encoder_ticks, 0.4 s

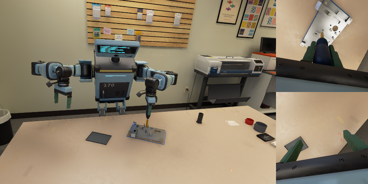R joints 145 71 -102 117 93 -97 90, 453 -382 232, 13 -12 -98, -71 -70 0, 110. L joints 124 34 -86 89 -86 96 137, 561 176 194, 1 -1 -100, -99 15 -1, 34. Torso joints 371. Base. Camera 1467 -184 731, -89 27 -38, 26 96 7
3698,2854,884,3385,3101,948,3077,110,3461,2432,1066,3061,1068,3138,3606,34,371,0,0,2048

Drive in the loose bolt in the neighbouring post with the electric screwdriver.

3698,2855,884,3385,3101,948,3077,110,3456,2433,1066,3074,1066,3134,3607,0,371,0,0,2048
